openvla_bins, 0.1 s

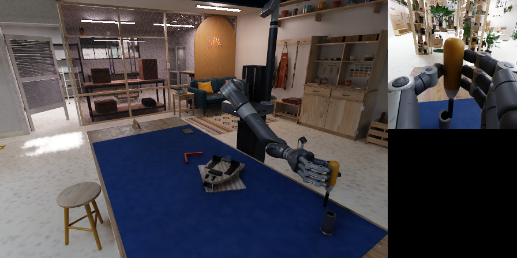R 510 171 797, 38 29 -88, -92 15 -35, 28, tips 0 -26 175, 30 26 178, 0 26 177, -30 26 178. Base. Camera 690, -2 -94 -33

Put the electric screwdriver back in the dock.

132 131 126 128 129 129 22 128 128 128 128 128 128 128 128 128 128 128 128 128 128 128
